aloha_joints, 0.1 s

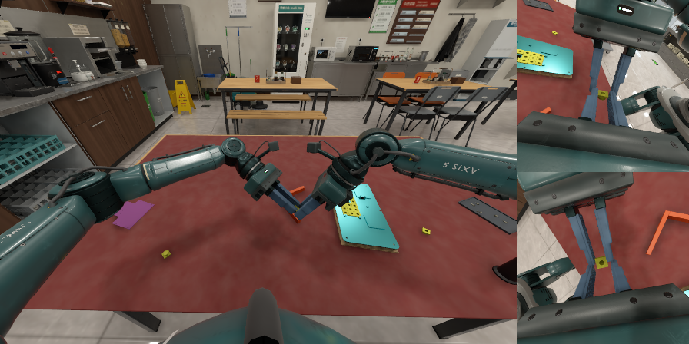R joints 91 54 -90 118 -74 64 0, 397 -101 179, 0 50 -87, 87 -43 -24, 28. L joints 75 21 -81 82 136 -67 -62, 409 -78 181, -48 -75 -45, -88 42 23, 19. Torso joints 335. Base. Camera 116 2 516, 79 2 -61, 2 -100 0
[1.308, 0.375, -1.419, 1.423, 2.366, -1.174, -1.077, 0.17, 1.590, 0.943, -1.563, 2.062, -1.299, 1.115, 0.009, 0.26, 0.335, 0.000, 0.000, 0.000]

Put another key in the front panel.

[1.307, 0.375, -1.419, 1.423, 2.366, -1.173, -1.077, 0.12, 1.591, 0.943, -1.563, 2.062, -1.299, 1.115, 0.009, 0.19, 0.335, 0.000, 0.000, 0.000]
